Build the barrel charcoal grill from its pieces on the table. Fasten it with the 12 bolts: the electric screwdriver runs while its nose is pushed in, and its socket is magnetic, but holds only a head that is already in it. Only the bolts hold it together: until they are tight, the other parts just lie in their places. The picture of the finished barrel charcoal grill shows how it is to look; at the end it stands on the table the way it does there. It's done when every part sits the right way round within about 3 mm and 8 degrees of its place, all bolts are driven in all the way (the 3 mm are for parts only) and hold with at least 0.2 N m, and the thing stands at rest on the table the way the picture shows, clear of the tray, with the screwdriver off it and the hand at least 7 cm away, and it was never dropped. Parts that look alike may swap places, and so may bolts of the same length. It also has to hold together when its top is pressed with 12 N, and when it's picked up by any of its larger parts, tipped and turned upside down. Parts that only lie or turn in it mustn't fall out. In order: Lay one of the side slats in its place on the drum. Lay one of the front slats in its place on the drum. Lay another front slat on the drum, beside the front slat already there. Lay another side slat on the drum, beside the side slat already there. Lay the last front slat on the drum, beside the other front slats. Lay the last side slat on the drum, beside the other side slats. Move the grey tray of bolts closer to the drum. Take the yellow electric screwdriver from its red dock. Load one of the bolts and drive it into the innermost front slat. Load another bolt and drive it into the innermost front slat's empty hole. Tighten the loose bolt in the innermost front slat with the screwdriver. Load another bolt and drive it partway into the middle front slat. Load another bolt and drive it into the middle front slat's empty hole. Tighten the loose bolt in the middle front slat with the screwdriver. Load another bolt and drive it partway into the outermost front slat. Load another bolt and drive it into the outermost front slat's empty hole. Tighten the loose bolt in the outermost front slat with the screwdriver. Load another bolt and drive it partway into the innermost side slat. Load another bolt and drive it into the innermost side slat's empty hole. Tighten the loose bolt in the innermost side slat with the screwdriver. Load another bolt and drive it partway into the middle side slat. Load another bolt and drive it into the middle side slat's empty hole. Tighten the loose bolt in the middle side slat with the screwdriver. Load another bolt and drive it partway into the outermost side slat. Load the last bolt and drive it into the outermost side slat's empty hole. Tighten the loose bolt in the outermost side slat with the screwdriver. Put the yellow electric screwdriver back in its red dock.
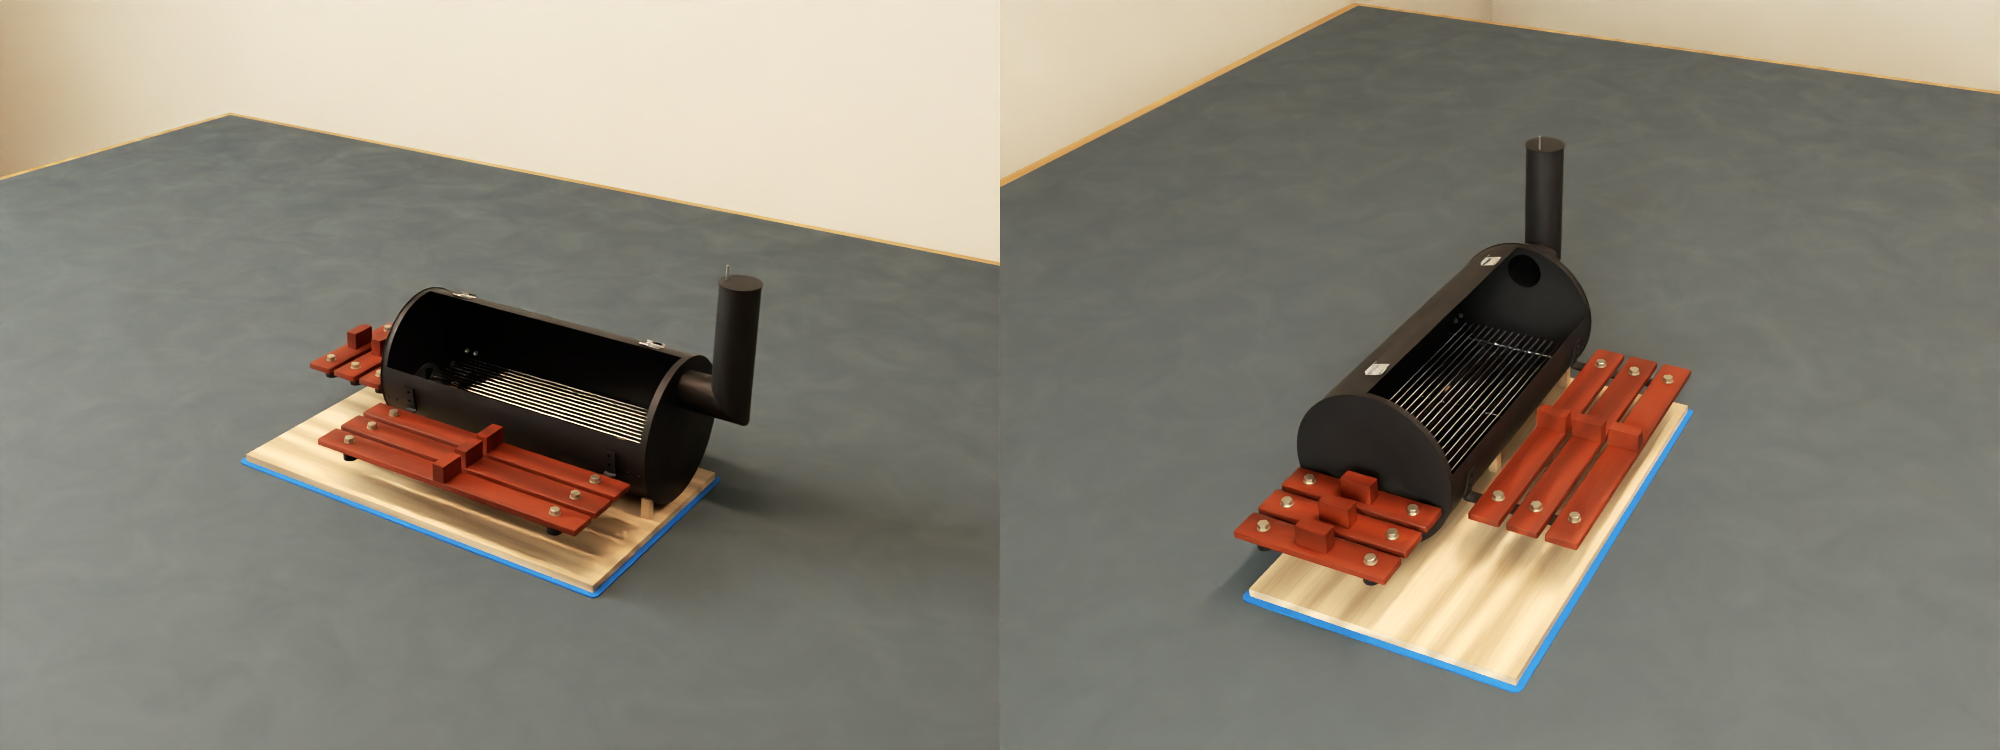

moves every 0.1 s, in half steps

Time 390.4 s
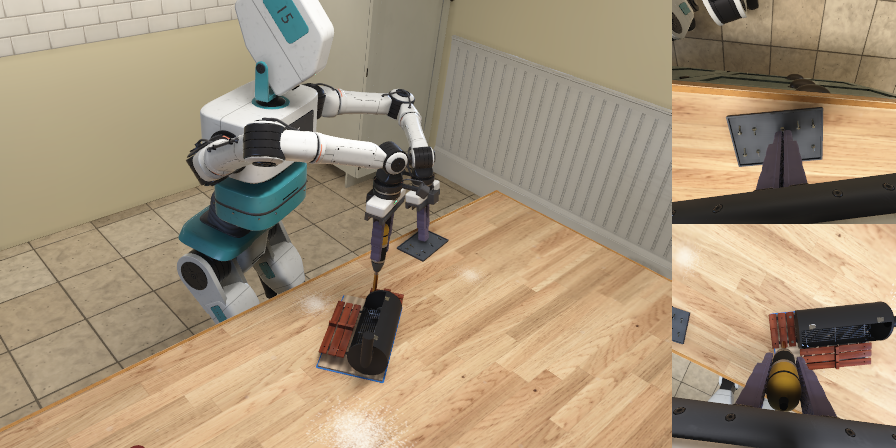C534 R541732560500600500451499413036e473647535 L583772640513599490557500582002e564698721

L484468484505476507500e513482472
Re498496504 L479474478507468511500
L477478477506466513500
L475482479506466513500
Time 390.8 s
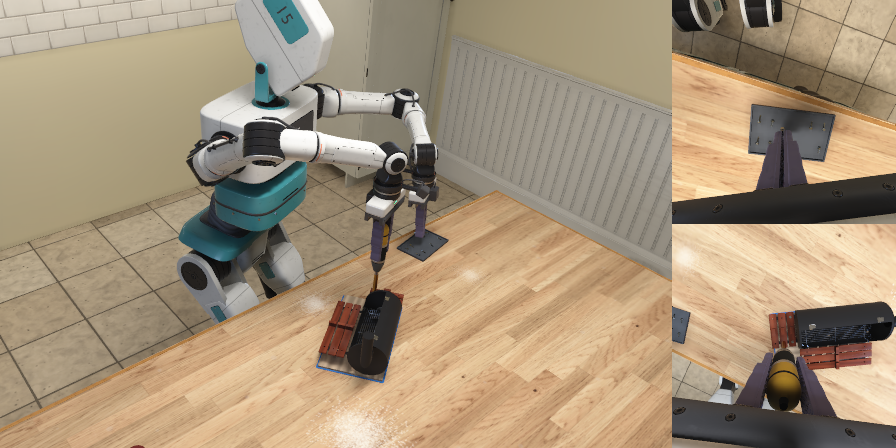C534 R541732560500600500451500413036e473647536 L579767635506600497536501593002e566695713

L474486481506468513500
L475484479504468516500
L475486479502468518500
L475488479502468518500
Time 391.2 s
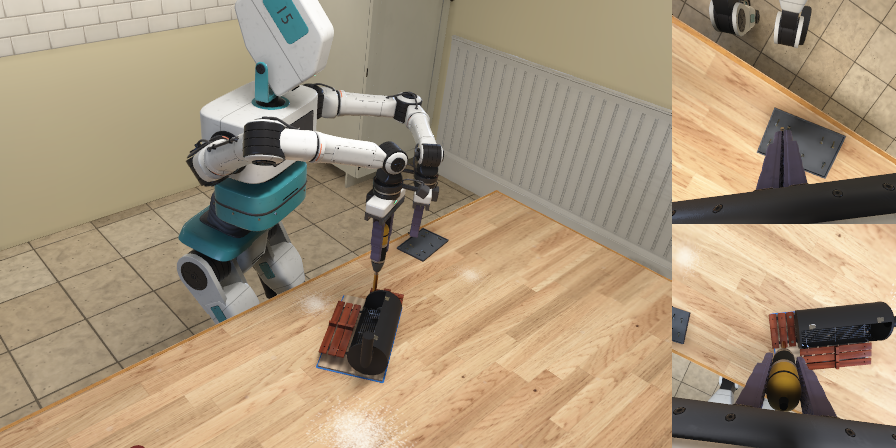C534 R541732560500600500451499413036e473647536 L573763631494600500511500599002e568695706

L477488479500468518500
L477488477500468518500
L475486477498468518500
R500490500 L475484475498468518500
